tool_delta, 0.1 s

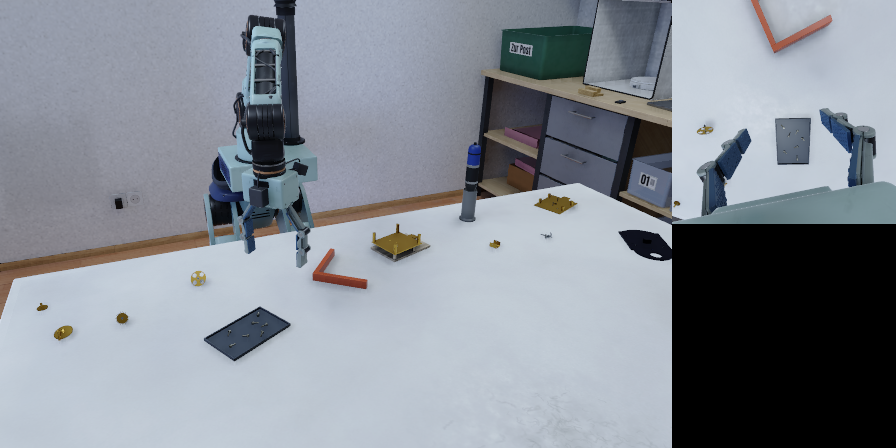R -132 531 974, 0 100 2, 88 1 -47, 116. Base. Camera 663, 0 43 90, 100 1 0

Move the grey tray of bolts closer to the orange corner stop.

R459504529499499515500
